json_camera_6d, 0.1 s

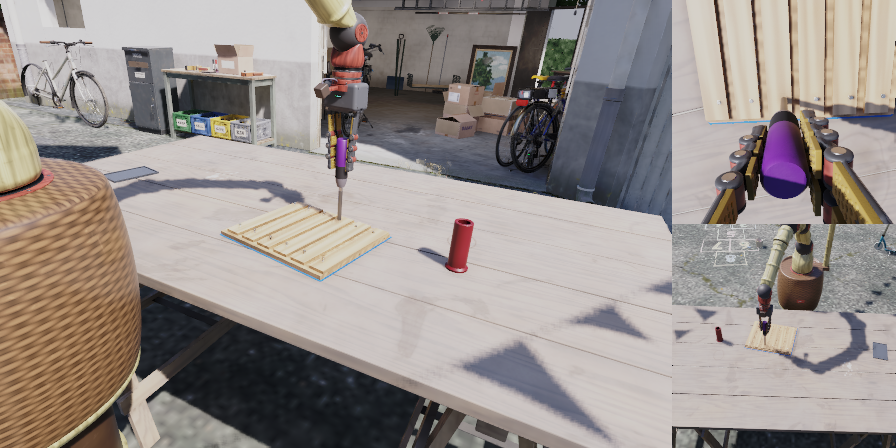R 15 -150 979, -4 91 41, -78 -28 55, 30. Base. Camera 437, 4 -91 -41
{"arm": {"position": [0.015, -0.150, 0.979], "rotation": [-0.621, 0.295, -0.726, -0.783, -0.283, 0.554], "gripper": 0.030}, "base": [0.000, 0.000, 0.000]}

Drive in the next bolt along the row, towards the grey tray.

{"arm": {"position": [0.015, -0.146, 0.980], "rotation": [-0.622, 0.299, -0.724, -0.782, -0.279, 0.557], "gripper": 0.000}, "base": [0.000, 0.000, 0.000]}
